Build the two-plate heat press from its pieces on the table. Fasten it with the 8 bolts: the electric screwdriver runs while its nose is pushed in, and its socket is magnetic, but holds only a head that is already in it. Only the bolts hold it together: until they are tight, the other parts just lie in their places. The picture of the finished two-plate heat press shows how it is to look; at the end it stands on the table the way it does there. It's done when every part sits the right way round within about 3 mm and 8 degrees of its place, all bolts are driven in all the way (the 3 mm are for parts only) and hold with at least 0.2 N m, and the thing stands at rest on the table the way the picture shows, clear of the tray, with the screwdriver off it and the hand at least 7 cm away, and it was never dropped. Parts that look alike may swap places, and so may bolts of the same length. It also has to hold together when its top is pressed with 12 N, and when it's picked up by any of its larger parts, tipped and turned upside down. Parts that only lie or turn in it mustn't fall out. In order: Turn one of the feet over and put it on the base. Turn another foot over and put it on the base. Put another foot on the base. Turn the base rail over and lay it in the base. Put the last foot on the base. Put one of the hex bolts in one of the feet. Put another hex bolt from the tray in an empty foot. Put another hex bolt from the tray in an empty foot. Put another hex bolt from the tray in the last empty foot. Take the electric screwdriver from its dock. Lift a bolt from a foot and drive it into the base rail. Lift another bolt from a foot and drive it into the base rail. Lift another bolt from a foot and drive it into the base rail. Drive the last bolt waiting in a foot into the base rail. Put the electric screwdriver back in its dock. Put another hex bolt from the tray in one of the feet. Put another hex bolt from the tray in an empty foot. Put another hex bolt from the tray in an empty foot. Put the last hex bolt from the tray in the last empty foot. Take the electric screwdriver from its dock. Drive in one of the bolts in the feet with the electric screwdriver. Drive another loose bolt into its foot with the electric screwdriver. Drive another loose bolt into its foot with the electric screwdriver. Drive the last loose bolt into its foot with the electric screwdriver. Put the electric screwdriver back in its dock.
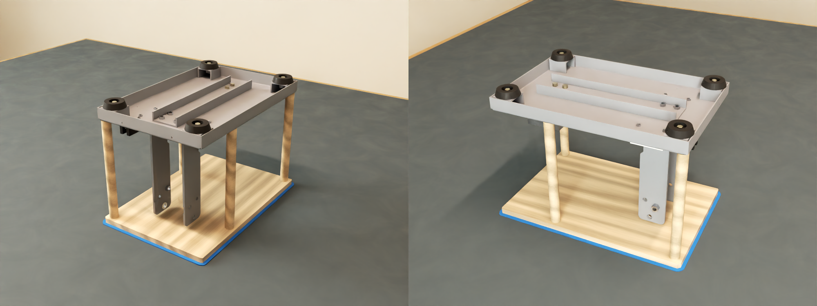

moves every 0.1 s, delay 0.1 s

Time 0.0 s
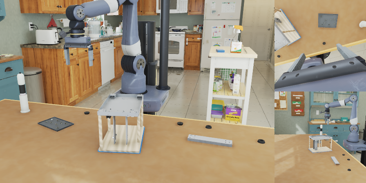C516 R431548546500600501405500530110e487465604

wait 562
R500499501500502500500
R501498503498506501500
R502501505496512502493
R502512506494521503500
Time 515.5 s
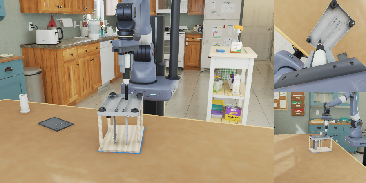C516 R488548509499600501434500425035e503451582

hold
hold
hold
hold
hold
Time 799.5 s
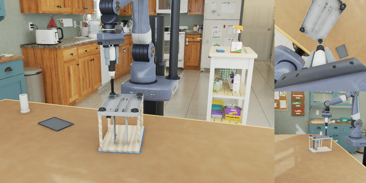C516 R472542518501600500428500431034e501449590

R500504501
R499504501
R499505501
R499505500
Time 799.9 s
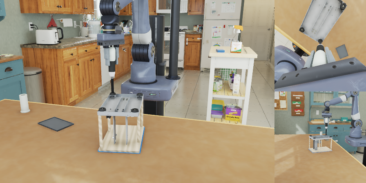C516 R472543519501600500428500431034e501449590

R500505500
hold
hold
hold
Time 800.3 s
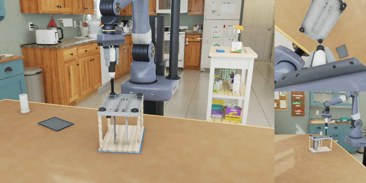C516 R472543518500600500428500431034e501449590

R499505501
hold
hold
R500505500
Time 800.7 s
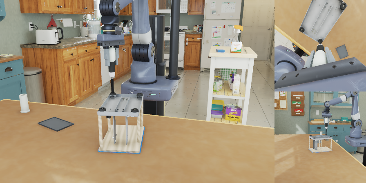C516 R472543518501600500428500431034e501449590

hold
R500506501
hold
hold
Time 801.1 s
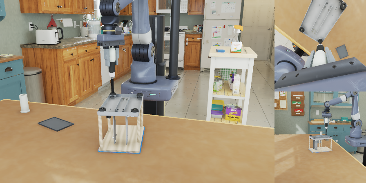C516 R472543518500600500428500431034e501449590

hold
hold
hold
R499505500
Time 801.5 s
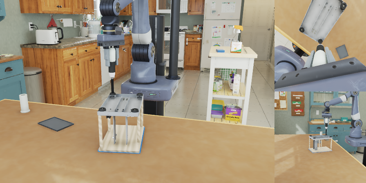C516 R472543519500600500428500431034e501449590

hold
hold
hold
hold
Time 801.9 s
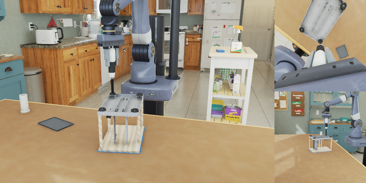C516 R472543518501600500428500431034e501449589

hold
hold
R500505501
hold
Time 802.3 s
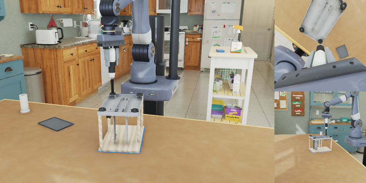C516 R472544518501600500428500431034e501449589

hold
hold
hold
R500506501
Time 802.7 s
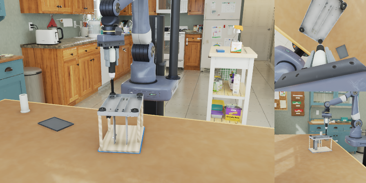C516 R472544518500600500428500431034e501449590

hold
hold
hold
hold
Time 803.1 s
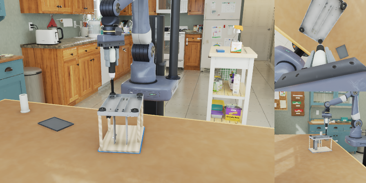C516 R472544519500600500428500431034e501449590

hold
hold
hold
hold
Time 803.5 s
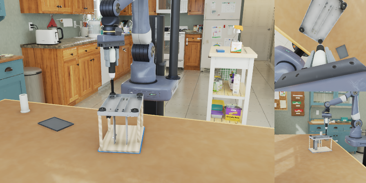C516 R472544519500600500428500431034e501449590

hold
hold
hold
hold
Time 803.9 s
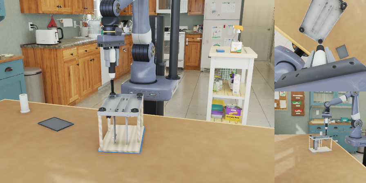C516 R472544519500600500428500430034e501449590

hold
hold
hold
hold
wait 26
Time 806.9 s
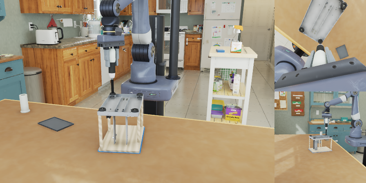C516 R472544519500600500428500431034e501449590

hold
hold
hold
hold
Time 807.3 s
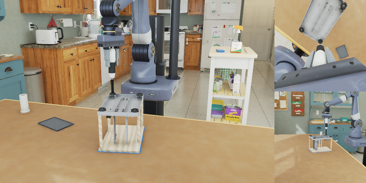C516 R472544519500600500428500431034e501449590

hold
hold
hold
hold
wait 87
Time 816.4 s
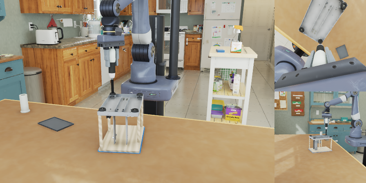C516 R472544519500600500428500431034e501449590

hold
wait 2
R498498501501501500500
R495489502501504500500
R482486504500509500500
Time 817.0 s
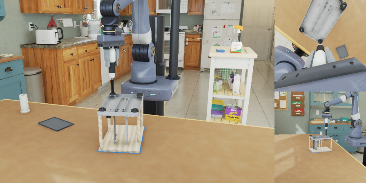C516 R472543518501600500427501432034e501449590

R464489508500515501500
R453494510500519500500
R449497511500522500500
R448498511500524501500
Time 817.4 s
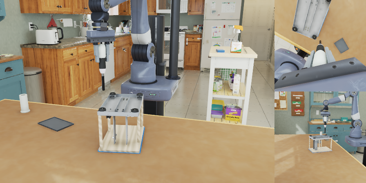C516 R456539522501600500413501451034e496450588

R448499511500525501500
R448499511500526501500
R449499510500527500500
R450500510500528500500
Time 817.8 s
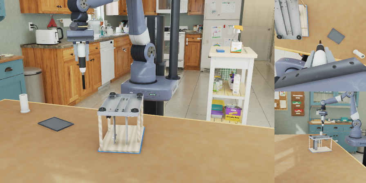C516 R431539527501600500400501492034e487452584

R448500510500529500500
R450500511500528501500
R449501513500530501500
R449503516500530501500
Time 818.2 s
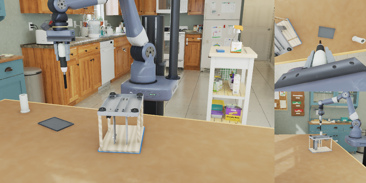C516 R409540531500600500406500535034e474458580

R449503519500530500500
R452504521500529500500
R454505523500529501500
R455506526500529501500
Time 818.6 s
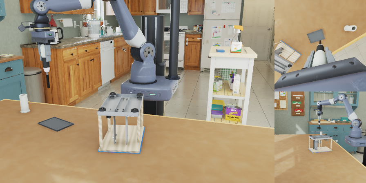C516 R390542539501600500427500568034e460465580

R457506528500528501500
R459508531500527500500
R461509532500526500500
R463510533500525501500
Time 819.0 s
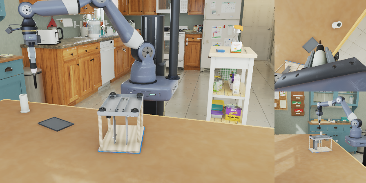C516 R371545551500600500461500592034e447474583

R463510535500524501500
R465511534500522500500
R466511532500521500500
R471512527500517501500
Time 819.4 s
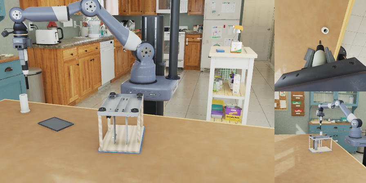C516 R355551566500600500496500600034e435486588

R478515521500512501500
R487520513500506501500
R496525505501502500500
R501529501
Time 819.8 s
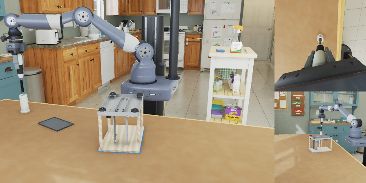C516 R346559574500600500511500599034e429494590

R501531499
R501532500
R502528500
R502523500
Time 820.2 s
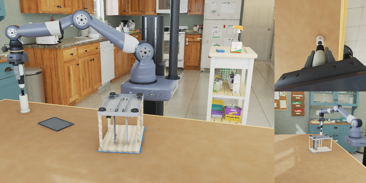C516 R346573574500600501511499599034e428497589

R501517500
R501511500
R501508500
R501505500
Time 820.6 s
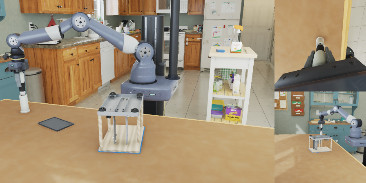C516 R346581574500600501511499599034e426499589

R501504500
R501502501
hold
hold
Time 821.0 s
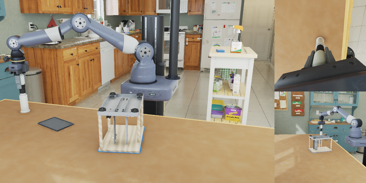C516 R346582573500600500511500599034e426500589

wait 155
R501500501
R501501501500500501520
hold
R501500500
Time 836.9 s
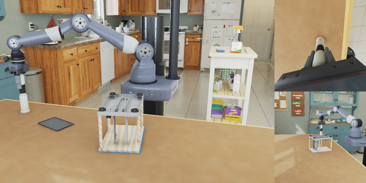C516 R347583574499600500511500599041e426499589

hold
R501498500
R501491500
R501482500
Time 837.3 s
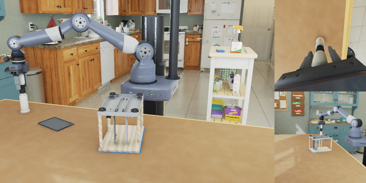C516 R347582574499600500511500599054e427499589

R501472500
R502466501
R502462501
R502462500
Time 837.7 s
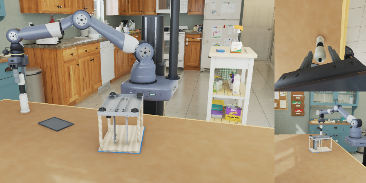C516 R347570574499600500511500599054e429494590

R501464499
R501468499
R501475500
R501481500
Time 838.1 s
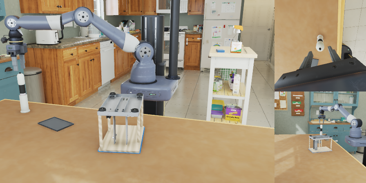C516 R347554573499600500511500599054e430492590

R501489500
hold
hold
hold
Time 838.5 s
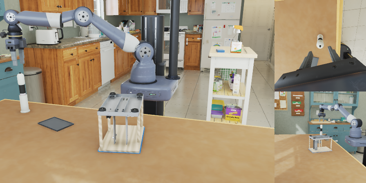C516 R347552573499600500511500599054e430492590

hold
hold
hold
hold
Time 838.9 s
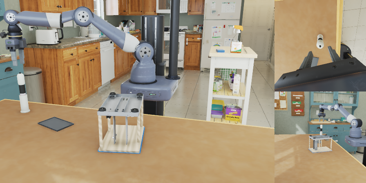C516 R347552573499600500511500599054e430492590

hold
hold
hold
hold
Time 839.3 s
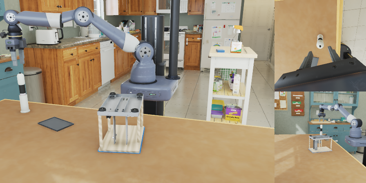C516 R347552573499600500511500599054e430492590

done
